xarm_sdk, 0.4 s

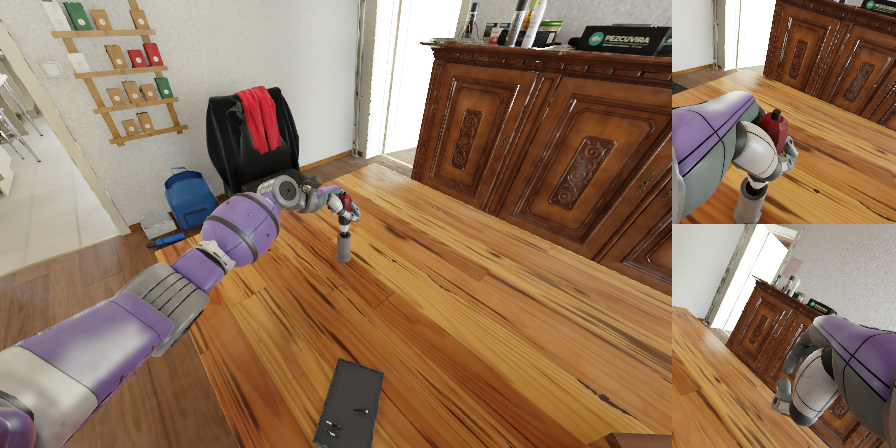R 539 -350 303, 51 12 -85, 86 0 52, 1, tips 18 35 107, 18 59 108, 6 43 74, -10 40 66. L 709 176 157, 15 -73 -67, -98 -18 -3, 0, tips 16 -41 123, 23 -49 125, 5 -43 120, -10 -44 55. Base. Head 20 38. Camera 167 30 567, 74 27 -62, 34 -94 0
right.set_servo_cartesian([539.1, -349.7, 302.7, 148.7, -5.9, 93.5])
right.set_gripper_position(12)
right.move_thumb(17.6, 34.9, 106.6)
right.move_index(18.2, 59.2, 107.8)
right.move_middle(5.9, 43.2, 73.9)
right.move_ring(-10.0, 39.9, 65.9)
left.set_servo_cartesian([708.5, 175.9, 157.4, -177.3, -48.0, -81.7])
left.set_gripper_position(0)
left.move_thumb(15.7, -41.3, 122.8)
left.move_index(23.5, -48.7, 124.6)
left.move_middle(5.4, -42.6, 120.3)
left.move_ring(-10.4, -43.6, 54.9)
base.move(0.0, 0.0, 0.0)
head.move(20.1, 38.0)

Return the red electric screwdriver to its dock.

right.set_servo_cartesian([538.7, -350.0, 302.8, 148.6, -6.0, 93.5])
right.set_gripper_position(14)
right.move_thumb(17.6, 34.6, 106.1)
right.move_index(18.8, 59.6, 107.8)
right.move_middle(6.2, 43.4, 73.7)
right.move_ring(-10.0, 39.8, 65.9)
left.set_servo_cartesian([708.7, 175.8, 151.0, -177.3, -47.8, -81.7])
left.move_thumb(13.5, -67.1, 110.7)
left.move_index(20.6, -39.5, 120.6)
left.move_middle(3.5, -25.3, 104.7)
left.move_ring(-10.3, -43.1, 55.9)
base.move(-0.2, -0.1, 0.0)
